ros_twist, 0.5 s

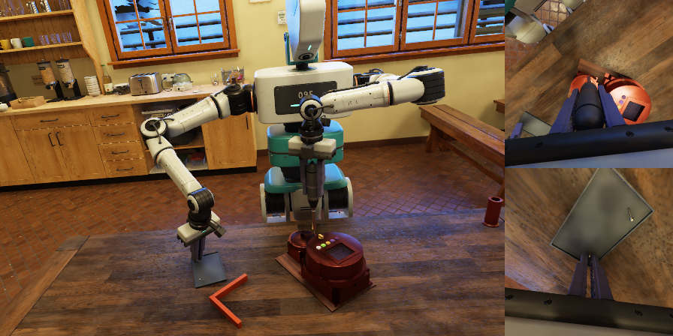R 355 -402 19, -23 -25 -94, 71 -70 1, 7. L 344 -9 228, 0 0 -100, 48 88 0, 36. Base. Camera 1256 -121 718, -91 -7 -40, -3 99 -10

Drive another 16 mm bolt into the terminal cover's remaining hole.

right_twist: {linear: {x: 0.001, y: 0.000, z: -0.004}, angular: {x: 0.00, y: 0.02, z: 0.00}}
right_gripper: {position: 0.000}
left_twist: {linear: {x: 0.001, y: 0.000, z: -0.018}, angular: {x: 0.00, y: 0.00, z: 0.00}}
left_gripper: {position: 0.000}
cmd_vel: {linear: {x: 0.000, y: 0.000}, angular: {z: 0.000}}
